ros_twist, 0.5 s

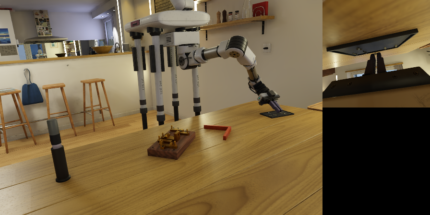R 692 260 29, 81 -18 -56, 22 98 0, 6. Base. Camera 1423 -922 399, -84 49 -24, 52 85 -7

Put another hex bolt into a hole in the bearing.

twist: {linear: {x: -0.007, y: -0.088, z: 0.113}, angular: {x: 0.05, y: 0.17, z: -0.29}}
gripper: {position: 0.006}
cmd_vel: {linear: {x: 0.000, y: 0.000}, angular: {z: 0.000}}
